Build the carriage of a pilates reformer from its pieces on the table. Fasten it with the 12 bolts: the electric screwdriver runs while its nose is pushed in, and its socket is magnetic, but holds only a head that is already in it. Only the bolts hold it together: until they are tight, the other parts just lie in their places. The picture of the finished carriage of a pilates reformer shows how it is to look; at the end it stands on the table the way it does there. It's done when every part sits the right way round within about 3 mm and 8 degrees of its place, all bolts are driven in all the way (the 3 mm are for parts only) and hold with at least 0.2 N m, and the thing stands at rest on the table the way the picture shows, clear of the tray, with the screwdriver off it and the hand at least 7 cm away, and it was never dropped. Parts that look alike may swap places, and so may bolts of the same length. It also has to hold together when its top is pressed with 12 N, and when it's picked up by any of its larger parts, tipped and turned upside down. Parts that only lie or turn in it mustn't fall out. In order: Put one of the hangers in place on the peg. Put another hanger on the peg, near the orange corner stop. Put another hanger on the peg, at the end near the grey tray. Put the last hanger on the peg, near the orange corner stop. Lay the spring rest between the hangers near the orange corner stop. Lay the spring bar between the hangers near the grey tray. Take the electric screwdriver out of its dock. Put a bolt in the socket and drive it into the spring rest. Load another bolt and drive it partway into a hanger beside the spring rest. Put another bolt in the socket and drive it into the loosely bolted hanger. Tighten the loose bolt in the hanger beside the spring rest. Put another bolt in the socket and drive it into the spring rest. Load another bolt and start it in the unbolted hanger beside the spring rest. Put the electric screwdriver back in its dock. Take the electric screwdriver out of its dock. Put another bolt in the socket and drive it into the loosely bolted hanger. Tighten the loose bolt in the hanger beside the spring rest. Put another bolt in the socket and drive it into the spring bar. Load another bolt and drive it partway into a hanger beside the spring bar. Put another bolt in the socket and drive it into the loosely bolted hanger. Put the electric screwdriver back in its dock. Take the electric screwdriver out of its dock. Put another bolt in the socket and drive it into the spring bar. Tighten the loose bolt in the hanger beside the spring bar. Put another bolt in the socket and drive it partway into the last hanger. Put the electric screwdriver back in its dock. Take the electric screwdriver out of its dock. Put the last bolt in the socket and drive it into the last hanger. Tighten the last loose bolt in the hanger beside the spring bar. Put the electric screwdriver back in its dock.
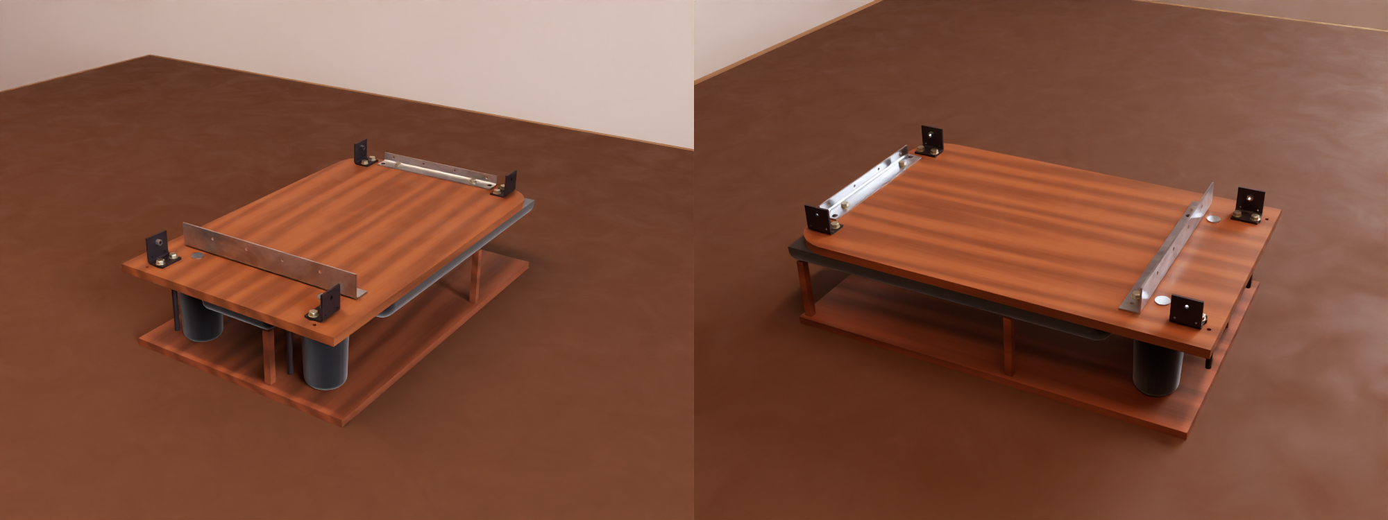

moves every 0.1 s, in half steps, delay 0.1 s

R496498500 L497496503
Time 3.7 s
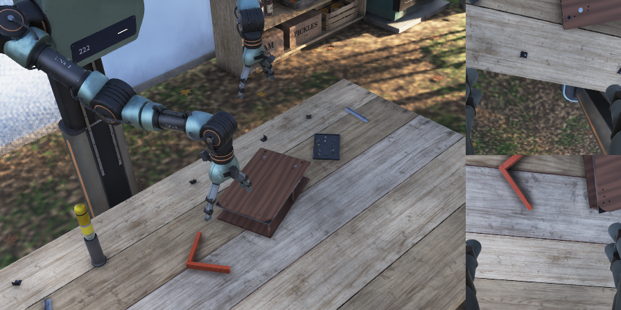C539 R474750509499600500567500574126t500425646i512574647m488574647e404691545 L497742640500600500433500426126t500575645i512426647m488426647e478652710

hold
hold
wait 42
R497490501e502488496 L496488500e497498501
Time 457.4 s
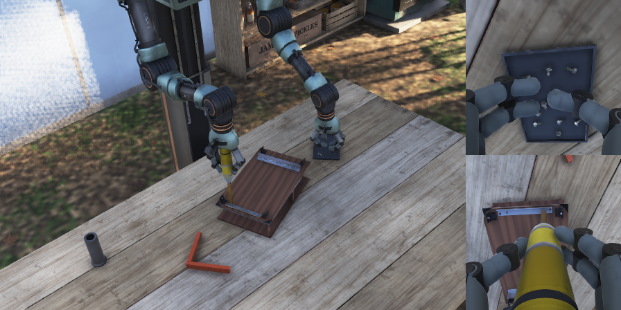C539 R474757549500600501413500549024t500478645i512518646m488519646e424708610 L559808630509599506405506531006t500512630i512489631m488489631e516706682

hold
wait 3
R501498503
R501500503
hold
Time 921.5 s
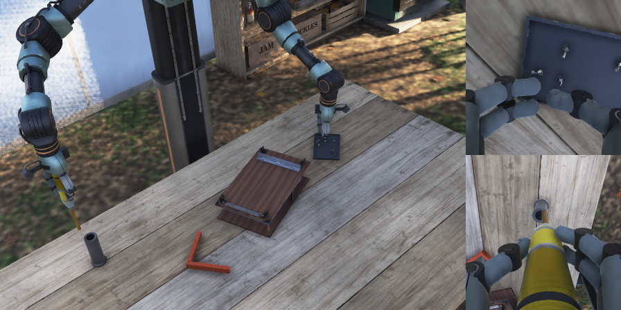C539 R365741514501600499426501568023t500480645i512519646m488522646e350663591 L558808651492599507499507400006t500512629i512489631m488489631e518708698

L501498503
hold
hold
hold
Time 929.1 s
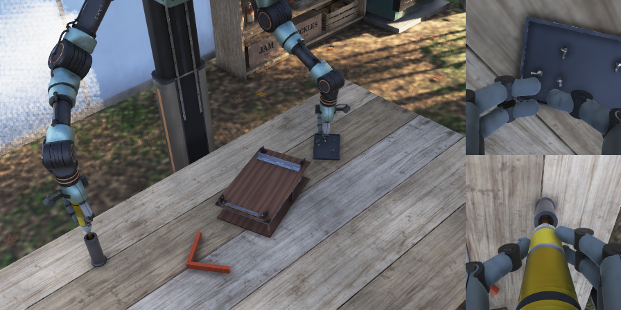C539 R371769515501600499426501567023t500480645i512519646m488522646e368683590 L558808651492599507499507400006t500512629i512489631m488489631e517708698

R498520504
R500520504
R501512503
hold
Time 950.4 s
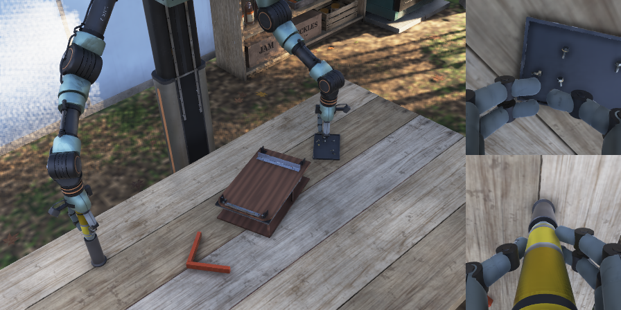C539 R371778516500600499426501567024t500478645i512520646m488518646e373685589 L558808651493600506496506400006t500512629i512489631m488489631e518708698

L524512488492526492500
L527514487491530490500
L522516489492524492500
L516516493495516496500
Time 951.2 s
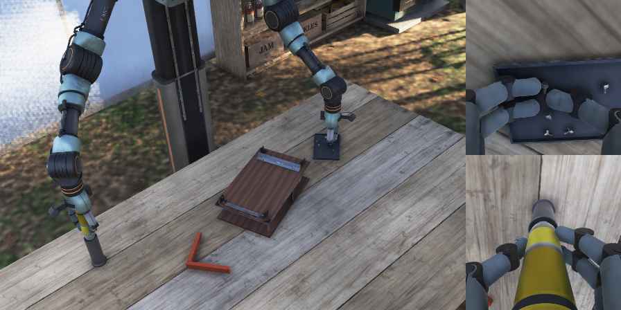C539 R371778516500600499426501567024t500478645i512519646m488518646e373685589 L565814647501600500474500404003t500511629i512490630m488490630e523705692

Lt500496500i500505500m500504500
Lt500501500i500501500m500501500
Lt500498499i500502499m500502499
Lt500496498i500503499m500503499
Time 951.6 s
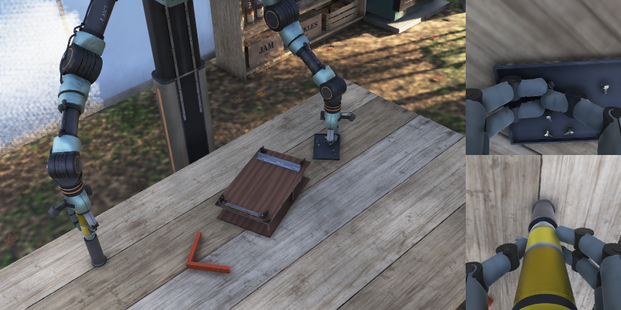C539 R371778516500600499426501567024t500478645i512519646m488518646e373685589 L565815647501600500474500404000t500507628i512495629m488494629e523704691

Li500503499m500503499
Lt500499500i500501500m500501500
hold
hold
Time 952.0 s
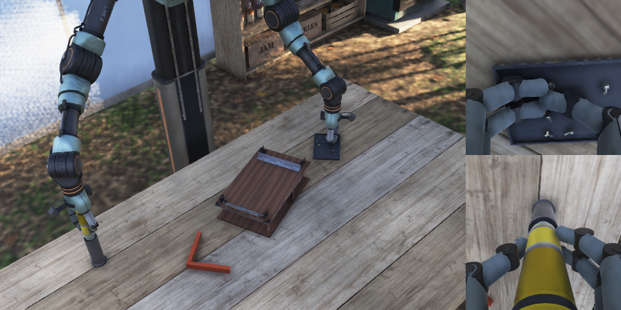C539 R371778516500600499426501567024t500478645i512519646m488518646e373685589 L565815647501600500474500404000t500505628i512496629m488496629e524704691

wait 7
L498494504
L498488504
L497482503t500499499
L494476504
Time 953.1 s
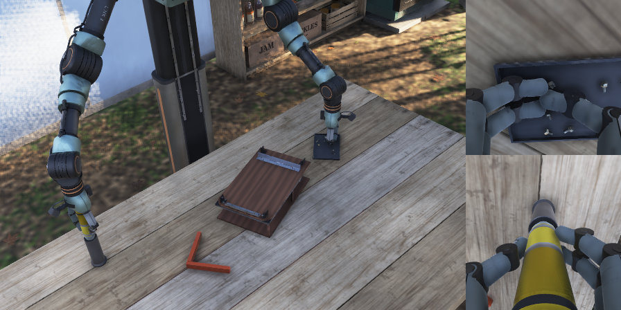C539 R371778516500600499426501567024t500478645i512519646m488518646e373685589 L565813647501600500474500403000t500505628i512496630m488495629e521706694

L491474505
L491478505
L497486503
hold
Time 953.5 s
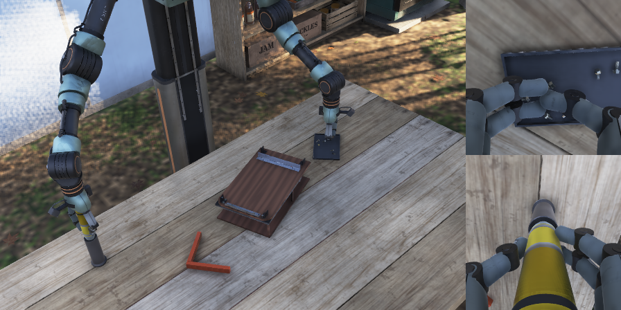C539 R371778516500600499426501567024t500478645i512519646m488518646e373685589 L563809648501600500474500403000t500506628i512496630m488495629e518708698

hold
hold
L499498502
hold
hold
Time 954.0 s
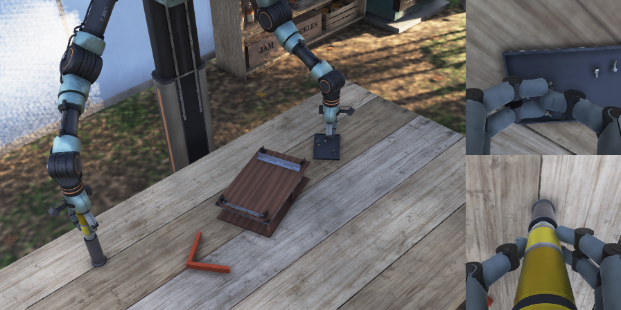C539 R371778516500600499426501567024t500478645i512519646m488518646e373685589 L563808648501600500474500403000t500506628i512496630m488495629e518708698

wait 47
R500496504 L497498501499502502500
R500488504 L487492495496512505500
R500474504 L477484486492524508500
R498456504 L459480479487540512500
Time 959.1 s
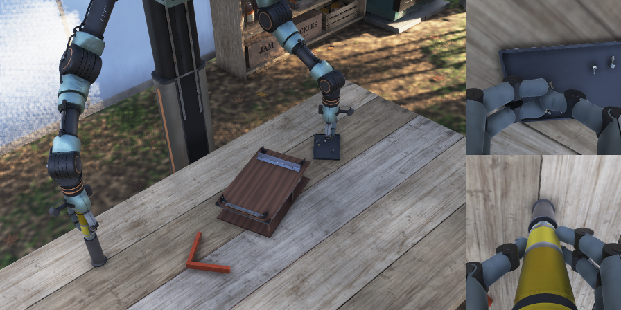C539 R371777516500600499426501567024t500478645i512520646m488518646e371685590 L561807646499600498468498405000t500506628i512496630m488495629e517709699

R497440501 L447478472481552516500
R499428502 L442474467476556516500
R501422503 L445470464474556515500
R501420503 L447468465473558513500
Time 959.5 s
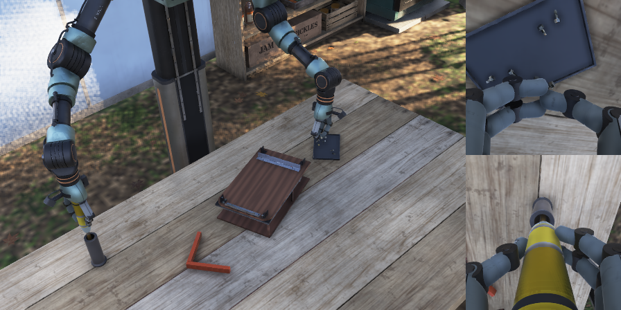C539 R370764516500600499426501567024t500478645i512520646m488519646e361679592 L549802639485598487436480426000t500506628i512496630m488495629e512710701

R501418503 L447466467469558511500
R505420504503498499500 L447466472466554510500
R514426512503496497500 L449464470465554507500
R543458531507490488500 L451464473464552504500
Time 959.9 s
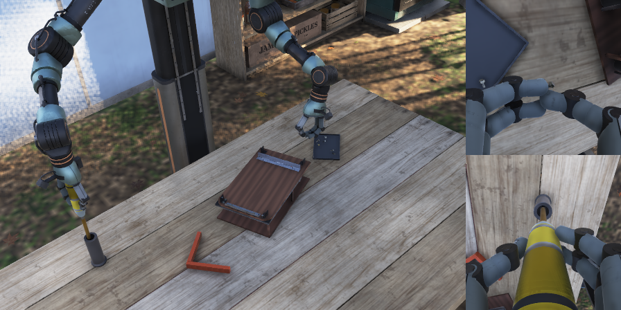C539 R371748517500600500425500567024t500478645i512520646m488518646e352668592 L537795631469592474414462466000t500506628i512496629m488495629e509711703

R572492551512484481500 L456466475464548503500
R582514558513482479500 L466476482471536501500
R583522556513482479500 L478486491481524503500
R587524556513480479500 L488494497490512502500
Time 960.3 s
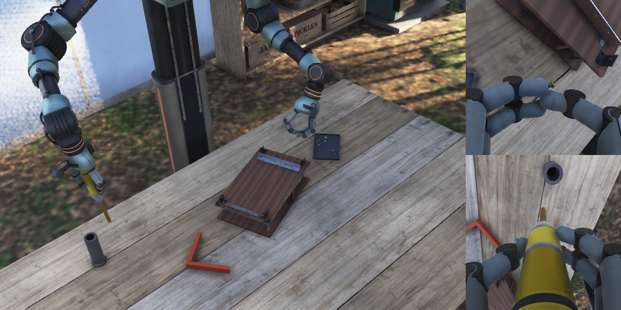C539 R387748527513599509418505558024t500478645i512520646m488518646e352672594 L528788626458584466410457504000t500506628i512496629m488495629e506712704

R587520556510482480500
R589520558508482480500
R586518559508482480500 L500498504
R589518558509482478500
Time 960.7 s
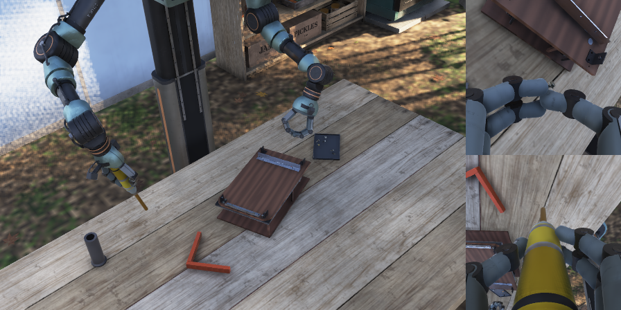C539 R406753539526595519412514546024t500478645i512520646m488518646e358682598 L527788625456583465410456508000t500506628i512496629m488495629e506712704

R587516556507482477500
R588512554507484479500
R587508556507484479500
R587506557507484479500
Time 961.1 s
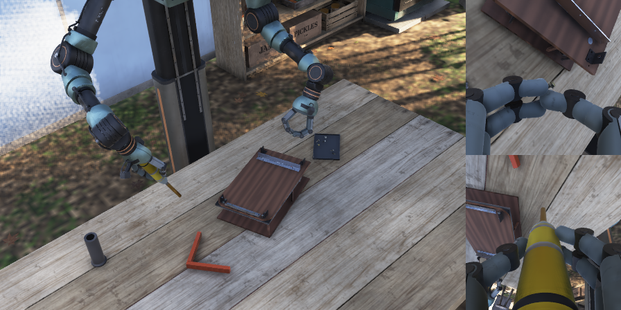C539 R426757551538588529410527536024t500478645i512520646m488518646e367692603 L527788626456583465410456507000t500506628i512496629m488495629e506712704

R588506560505484478500
R585500557503484477500
R588496560505484478500
R585494557505484478500
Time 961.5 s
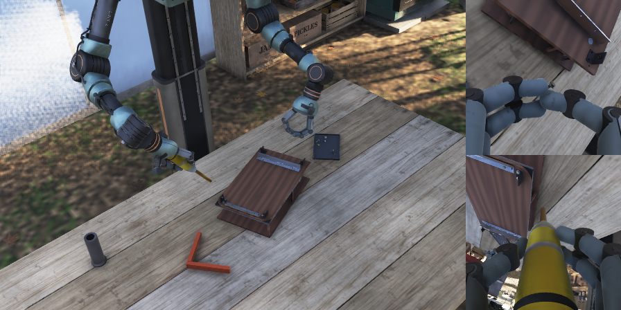C539 R446758563548580537412541526024t500478645i512520646m488519646e377701608 L527788626457583465410456507000t500506628i512496629m488495629e506712704

R587494557503484477500
R587492557503486477500
R587490557503486477500
R584492558502486475500
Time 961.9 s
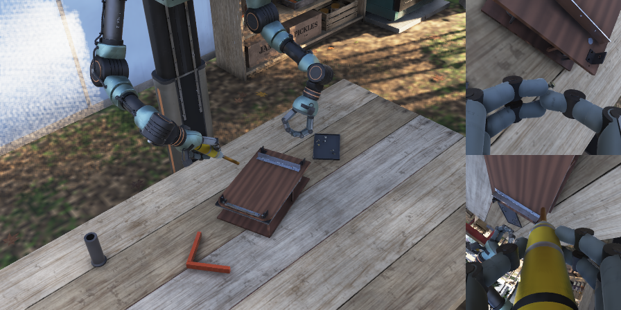C539 R465757575555570545418554517024t500478645i512520646m488519646e390707615 L528788626456583465410456507000t500506628i512496629m488495629e506712704

R585494561502486475500
R581496561503486477500
R582498564501488477500
R576508562500490478500
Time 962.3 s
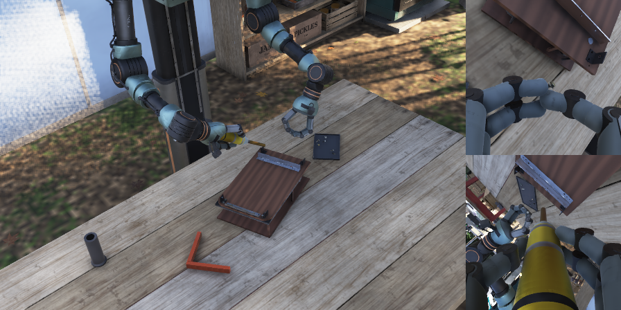C539 R485757589562558553428569509024t500478645i512520646m488519646e404711622 L528788626456583465410456507000t500506628i512496629m488495629e506712704

R567518553501490483500
R549524540501492487500
R525524523
R507514509499500497500
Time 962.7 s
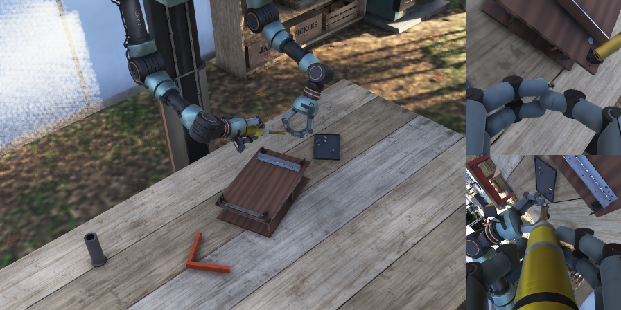C539 R498761599565550557436576506024t500478645i512520646m488519646e413711626 L528788626456583465410456507000t500506628i512496629m488495629e506712704

hold
hold
hold
hold
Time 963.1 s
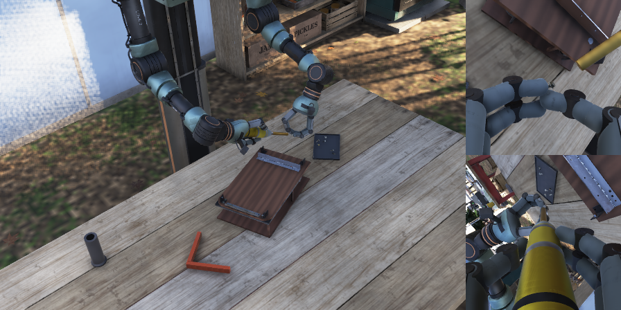C539 R498763599565550557436577505024t500478645i512520646m488519646e413711626 L528788626456583465410456508000t500506628i512496629m488495629e506712704

hold
hold
hold
hold
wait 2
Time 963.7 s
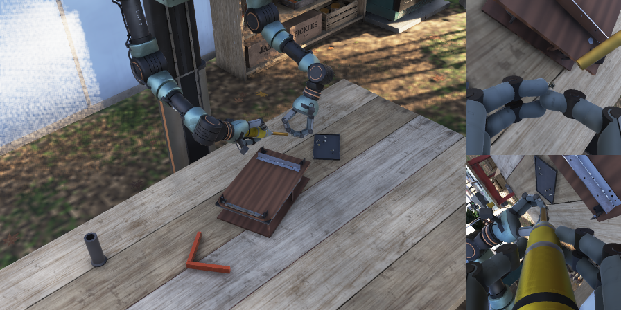C539 R498763599565550557436577505024t500478645i512520646m488519646e413711626 L528788626456583465410456508000t500506628i512496629m488495629e506712704

hold
hold
hold
hold
hold
hold
hold
hold
hold
hold
hold
hold
hold
hold
hold
hold
hold
hold
hold
hold
hold
hold
hold
hold
hold
Ri500478491
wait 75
R500500504i500479492
R505506509
R510508513
R511510515
R509510515
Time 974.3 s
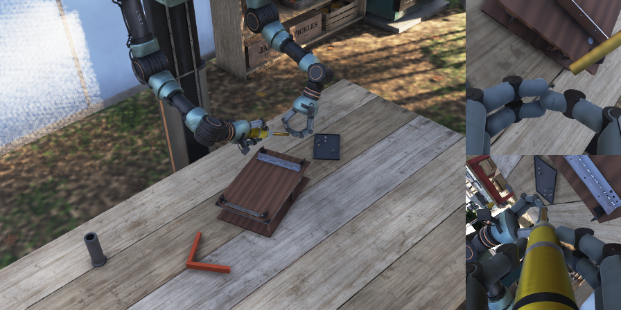C539 R500765601565550557436577505024t500478645i512520646m488519646e415711627 L528788626456583465410456507000t500506628i512496629m488495629e506712704

R506506511
R504500506 L497496501
R501498503
hold
